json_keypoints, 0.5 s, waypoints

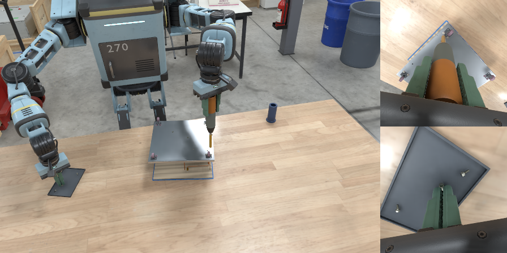R 543 -344 15, 0 0 -100, 45 -89 0, 2. L 623 259 325, 0 0 -100, 38 -93 0, 34. Base. Camera 1445 56 927, -77 12 -62, 18 98 -4
{"right": {"points": [543.2, -344.2, 135.1, 537.8, -334.5, 15.1, 547.6, -354.1, 15.1]}, "left": {"points": [623.0, 259.0, 444.9, 633.0, 233.9, 324.9, 612.5, 284.2, 325.0]}, "base": [0.0, 0.0, 0.000]}

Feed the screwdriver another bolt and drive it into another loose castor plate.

{"right": {"points": [542.1, -344.5, 148.0, 537.6, -334.8, 28.1, 546.6, -352.6, 27.9]}, "left": {"points": [622.8, 260.1, 461.0, 626.9, 250.0, 341.0, 619.0, 269.4, 340.9]}, "base": [0.5, 0.3, 0.000]}
